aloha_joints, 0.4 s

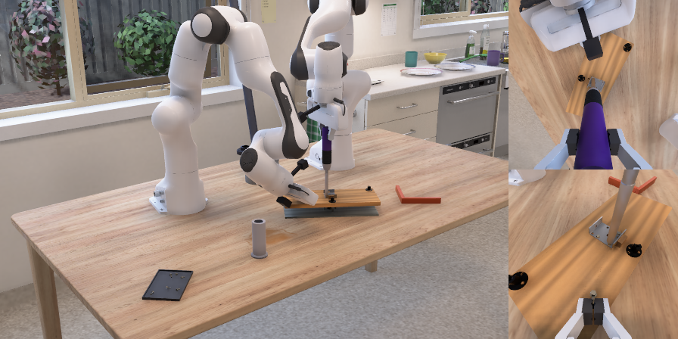R joints 39 16 -13 151 100 50 19, 381 -108 68, -6 77 -64, 100 8 0, 2. L joints 27 -3 21 131 2 51 -57, 401 -17 269, -1 0 -100, -97 23 1, 30. Camera 1762 -1279 768, -77 55 -31, 59 81 -2
[0.469, -0.046, 0.363, 2.293, 0.031, 0.890, -0.990, 0.38, 0.683, 0.273, -0.233, 2.635, 1.740, 0.868, 0.326, 0.02]

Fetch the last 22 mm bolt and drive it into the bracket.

[0.469, -0.063, 0.362, 2.273, 0.038, 0.926, -0.995, 0.00, 0.676, 0.235, -0.243, 2.652, 1.704, 0.862, 0.350, 0.00]
